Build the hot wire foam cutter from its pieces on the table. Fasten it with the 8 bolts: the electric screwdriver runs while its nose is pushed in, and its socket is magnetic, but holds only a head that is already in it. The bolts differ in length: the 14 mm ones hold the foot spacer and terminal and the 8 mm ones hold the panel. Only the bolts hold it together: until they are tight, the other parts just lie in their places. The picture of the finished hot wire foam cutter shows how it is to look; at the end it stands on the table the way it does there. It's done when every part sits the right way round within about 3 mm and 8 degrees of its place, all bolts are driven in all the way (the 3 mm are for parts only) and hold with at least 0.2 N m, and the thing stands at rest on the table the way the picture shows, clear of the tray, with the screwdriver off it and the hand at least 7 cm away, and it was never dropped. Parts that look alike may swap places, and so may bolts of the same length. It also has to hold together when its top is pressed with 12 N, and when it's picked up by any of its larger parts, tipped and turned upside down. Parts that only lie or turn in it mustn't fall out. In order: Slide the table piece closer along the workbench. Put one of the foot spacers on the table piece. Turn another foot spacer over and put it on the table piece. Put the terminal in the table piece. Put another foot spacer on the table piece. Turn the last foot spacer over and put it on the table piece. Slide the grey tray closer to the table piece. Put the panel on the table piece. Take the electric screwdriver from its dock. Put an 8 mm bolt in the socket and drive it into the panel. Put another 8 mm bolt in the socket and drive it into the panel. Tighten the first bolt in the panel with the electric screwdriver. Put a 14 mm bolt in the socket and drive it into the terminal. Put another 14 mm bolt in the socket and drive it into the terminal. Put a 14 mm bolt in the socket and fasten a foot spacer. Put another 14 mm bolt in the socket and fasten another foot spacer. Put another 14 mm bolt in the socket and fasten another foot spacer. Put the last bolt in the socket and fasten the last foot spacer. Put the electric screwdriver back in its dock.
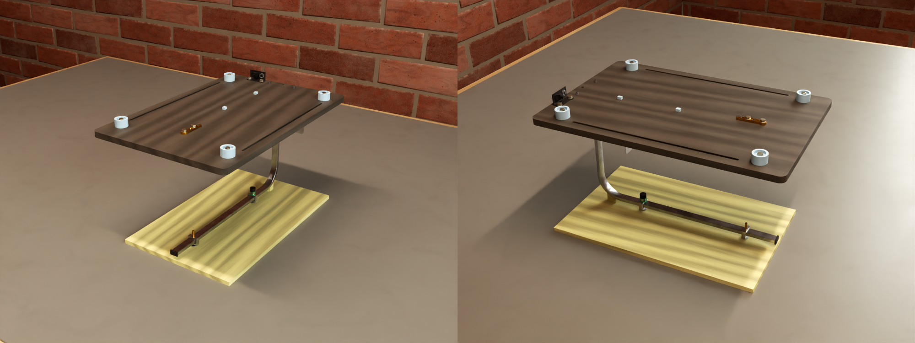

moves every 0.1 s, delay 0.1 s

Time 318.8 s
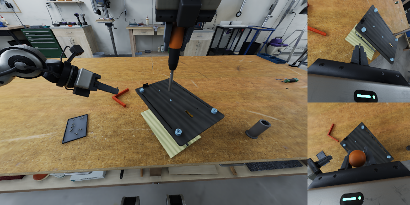C542 R512520329497588548600500505035e583482282 L468556328566563540571463440001e376528259 E498542

R495498501502497500500 L553498498521509494500
L552501498521508494500
L551505498521508494500
L549509497521507494500
L546510498520506494500
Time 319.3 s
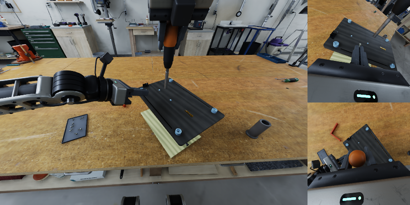C542 R510519330495586550599500510035e581482283 L496557327579539547556484419001e384534273 E498542

L537509499517504495500
L526508499512502497500
L514505499507500498500e513528501
hold
hold
